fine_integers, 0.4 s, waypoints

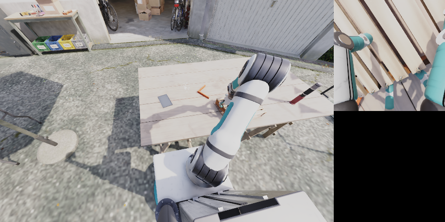R 465 -441 841, 3 -34 -94, -9 93 -35, 103, tips 0 -58 147, 113 -37 129, 35 49 146, -35 49 146, -112 -37 129. Base. Head -11 55. Camera 12 173 1573, 57 -11 -82, -18 -98 0
46538,-44125,84078,-1544,30762,-5488,10296,0,-5830,14675,11288,-3671,12895,3503,4853,14588,-3508,4902,14582,-11239,-3656,12927,0,0,0,-1851,9540

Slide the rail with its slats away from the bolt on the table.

46753,-46987,83907,-1456,30737,-5607,9988,0,-5754,14648,11315,-3685,12868,3386,4701,14694,-3453,4673,14688,-11249,-3651,12918,2,8,1,-1856,9538
